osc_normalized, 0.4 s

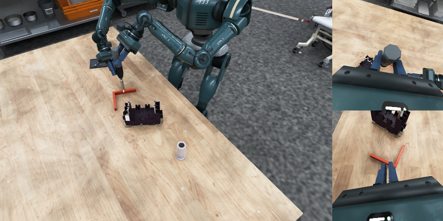R 501 -232 874, 27 67 -69, 96 -11 27, 8. L 599 -76 1078, 67 -26 -69, -35 -94 1, 29. Base. Camera 1113 580 1654, -53 -40 -75, -60 80 0

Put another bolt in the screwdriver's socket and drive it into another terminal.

[-0.246, -0.447, -0.072, -0.485, -0.116, 0.371, 0.84, 0.139, 0.217, -0.058, 0.007, -0.009, 0.012, 1.00, 0.000, 0.000, 0.000]
